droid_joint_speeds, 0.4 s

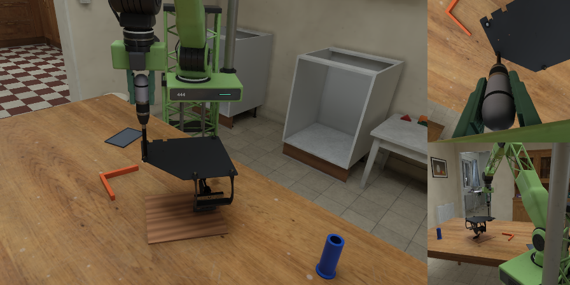R joints 13 33 92 -1 55 -8, 853 -192 353, -1 0 -100, 8 100 0, 32. Torso joints 650. Base. Camera 1568 -140 643, -86 15 -48, 14 99 5

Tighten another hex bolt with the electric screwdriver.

[-0.06, 0.00, -0.03, 0.03, -0.03, 0.65, 1.00, 0.001, 0.000, 0.000, 0.000]
